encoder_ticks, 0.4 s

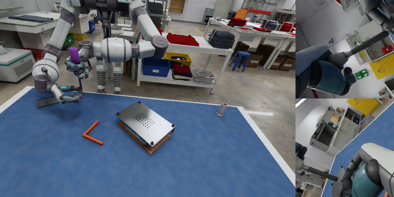R joints 37 21 -35 78 110 -45 19, 704 66 983, -29 96 -1, 94 29 -19, 0, tips 23 49 133, 28 65 135, 9 55 83. L joints 67 35 -82 111 -27 -85 5, 749 123 1140, 67 74 -3, -74 67 -8, 0, tips 48 -74 129, 29 -47 85, 8 -47 84. Torso joints 567. Base. Camera 1327 406 1461, -80 2 -60, -5 99 10
2464,2288,1644,2936,3301,1542,2268,0,23,49,133,28,65,135,9,55,83,2809,2444,1119,3312,1737,1077,2102,0,48,-74,129,29,-47,85,8,-47,84,567,0,0,2048

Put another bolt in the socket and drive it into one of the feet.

2462,2306,1626,2965,3269,1579,2332,0,25,52,131,29,62,134,9,55,83,2805,2437,1121,3307,1738,1063,2099,0,46,-78,128,31,-56,70,8,-57,73,567,0,0,2048
